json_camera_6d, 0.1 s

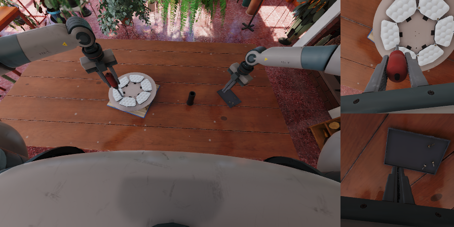R 358 -152 792, -15 44 89, 50 81 -31, 2. L -298 -160 641, 0 43 90, 89 -41 19, 36. Base. Camera 711, 0 -43 -90
{"right": {"position": [0.358, -0.152, 0.792], "rotation": [0.854, -0.392, 0.343, 0.497, 0.809, -0.313], "gripper": 0.002}, "left": {"position": [-0.298, -0.160, 0.641], "rotation": [-0.450, -0.805, 0.385, 0.893, -0.406, 0.194], "gripper": 0.036}, "base": [0.000, 0.000, 0.000]}

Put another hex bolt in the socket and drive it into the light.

{"right": {"position": [0.306, -0.173, 0.775], "rotation": [0.603, -0.597, 0.529, 0.730, 0.680, -0.065], "gripper": 0.000}, "left": {"position": [-0.298, -0.159, 0.644], "rotation": [-0.450, -0.806, 0.385, 0.893, -0.407, 0.191], "gripper": 0.000}, "base": [0.000, 0.000, 0.000]}
